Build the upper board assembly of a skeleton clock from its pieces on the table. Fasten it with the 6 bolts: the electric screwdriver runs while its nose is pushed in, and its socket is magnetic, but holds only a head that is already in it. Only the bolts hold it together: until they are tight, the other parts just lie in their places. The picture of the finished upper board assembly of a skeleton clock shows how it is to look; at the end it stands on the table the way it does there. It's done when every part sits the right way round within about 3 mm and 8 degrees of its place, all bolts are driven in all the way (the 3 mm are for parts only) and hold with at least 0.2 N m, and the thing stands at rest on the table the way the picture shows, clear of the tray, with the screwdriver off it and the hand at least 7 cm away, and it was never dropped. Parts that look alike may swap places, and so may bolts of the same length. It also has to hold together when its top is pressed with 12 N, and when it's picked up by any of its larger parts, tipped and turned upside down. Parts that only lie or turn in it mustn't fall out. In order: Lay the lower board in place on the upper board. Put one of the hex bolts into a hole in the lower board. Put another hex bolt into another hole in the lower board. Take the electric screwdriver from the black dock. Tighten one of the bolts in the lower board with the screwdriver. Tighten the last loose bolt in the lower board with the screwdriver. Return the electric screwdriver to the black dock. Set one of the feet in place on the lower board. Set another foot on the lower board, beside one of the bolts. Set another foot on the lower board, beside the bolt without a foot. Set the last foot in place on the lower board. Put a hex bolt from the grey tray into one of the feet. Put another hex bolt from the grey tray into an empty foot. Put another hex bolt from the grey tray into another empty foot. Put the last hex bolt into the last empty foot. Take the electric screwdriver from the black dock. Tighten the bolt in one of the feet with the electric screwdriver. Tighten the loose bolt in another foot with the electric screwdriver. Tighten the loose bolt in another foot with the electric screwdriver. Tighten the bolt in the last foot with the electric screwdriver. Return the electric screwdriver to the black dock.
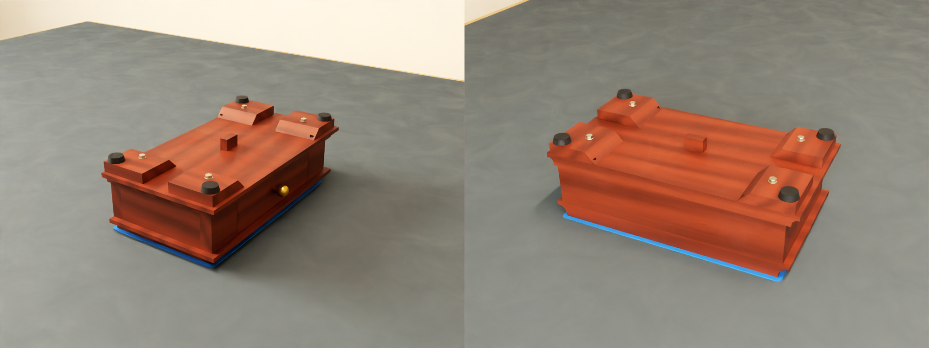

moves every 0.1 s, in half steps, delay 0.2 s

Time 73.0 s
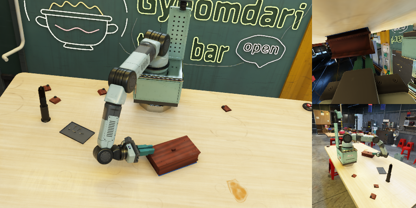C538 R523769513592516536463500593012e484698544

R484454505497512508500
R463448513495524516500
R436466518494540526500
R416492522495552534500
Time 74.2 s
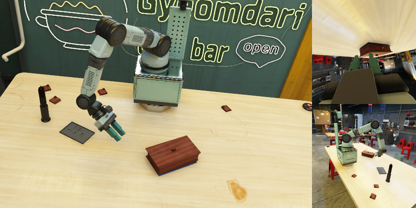C538 R483765525567566466545499589030e469652564

R398518539527556529500
R398518539530558525500
R400516539532558521500
R402514543534556519500
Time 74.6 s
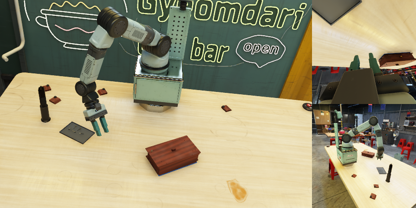C538 R461768533534584459578499563030e470644569

R401512547537556515500
R405510548537556511500
R405512548537556507500
R409514546538554503500
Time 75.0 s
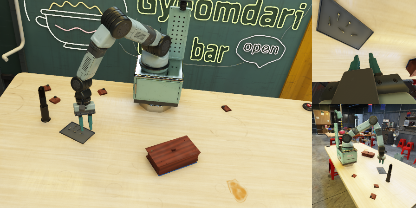C538 R440771543509596473597499526030e474643567

R424522541534548501500
R441530535528540499500
R459540526518528498500
R474544516510516499500
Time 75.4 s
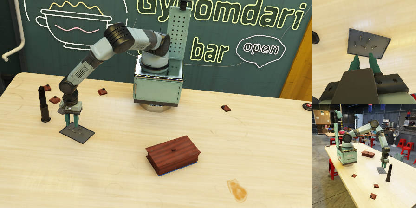C538 R422775552501600497599499488030e478655556

R487540509506508501500
R496530504
R500516502500500500500
hold
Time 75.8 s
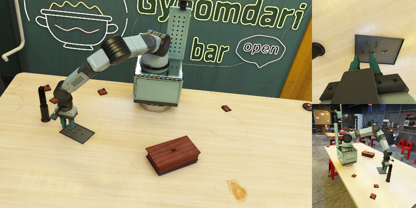C538 R418783555502600504597500477030e475667552

hold
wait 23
R500502498500500500481
R496502498
R496502498
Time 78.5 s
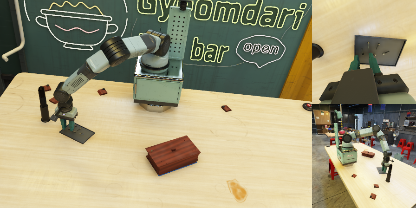C538 R418784555502600504597499477030e475668552

R496502500
R500504500
R500504500
R500506500
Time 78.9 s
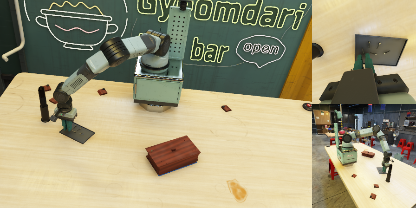C538 R417785555502600504597499477011e474669552

R500506500
R500506500
R500508500
R500508500
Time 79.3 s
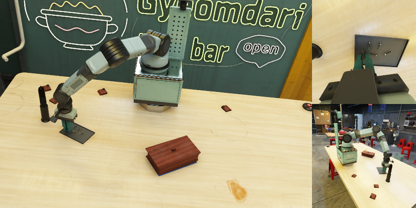C538 R417786555502600504597499477011e474670552

R500508500
R500506500
R500504500
R500504500
